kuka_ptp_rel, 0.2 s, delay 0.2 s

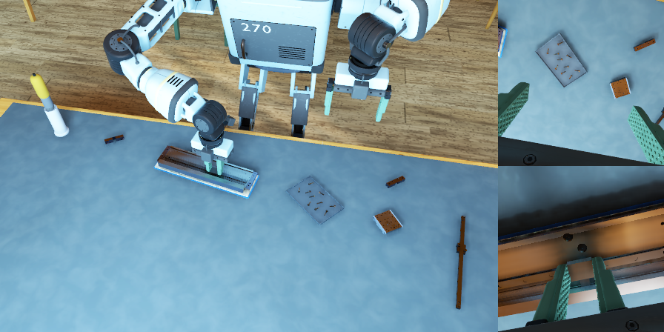R joints 102 27 -100 95 -103 76 -99, 487 -107 35, 1 -1 -100, 18 98 0, 26. L joints -14 141 43 104 126 -74 44, 482 254 321, 0 0 -100, 0 100 0, 110. Torso joints 423. Base. Camera 1267 165 1013, -63 -13 -76, -20 98 -1

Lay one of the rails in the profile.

R: PTP_REL {A1 -0.09, A2 -0.05, A3 -0.04, A4 -0.11, A5 -0.07, A6 -0.08, A7 -0.03}
R: GRIP(39.1)
